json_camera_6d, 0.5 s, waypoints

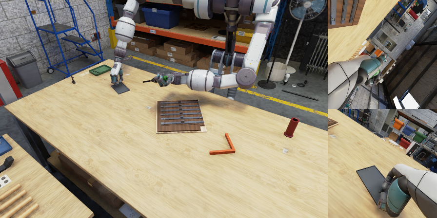R -358 -199 1666, 8 82 56, -46 53 -71, 1, tips 24 43 133, 27 74 135, 9 55 93. L -32 -229 1219, -45 -52 -72, 33 -85 41, 0, tips 85 -117 98, 31 -59 102, 7 -51 91. Base. Camera 844, -3 -80 -60
{"right": {"position": [-0.358, -0.199, 1.666], "rotation": [0.883, 0.201, -0.424, -0.462, 0.532, -0.710], "gripper": 0.001, "thumb": [0.024, 0.043, 0.133], "index": [0.027, 0.074, 0.135], "middle": [0.009, 0.055, 0.093]}, "left": {"position": [-0.032, -0.229, 1.219], "rotation": [0.832, 0.053, -0.552, 0.328, -0.850, 0.413], "gripper": 0.000, "thumb": [0.085, -0.117, 0.098], "index": [0.031, -0.059, 0.102], "middle": [0.007, -0.051, 0.091]}, "base": [0.000, 0.000, 0.000]}

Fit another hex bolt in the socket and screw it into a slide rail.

{"right": {"position": [-0.355, -0.191, 1.670], "rotation": [0.906, 0.171, -0.387, -0.414, 0.546, -0.728], "gripper": 0.000, "thumb": [0.024, 0.043, 0.133], "index": [0.027, 0.073, 0.135], "middle": [0.008, 0.055, 0.093]}, "left": {"position": [-0.031, -0.229, 1.219], "rotation": [0.832, 0.056, -0.551, 0.329, -0.851, 0.410], "gripper": 0.000, "thumb": [0.083, -0.118, 0.099], "index": [0.031, -0.059, 0.099], "middle": [0.007, -0.053, 0.087]}, "base": [0.001, 0.000, 0.000]}
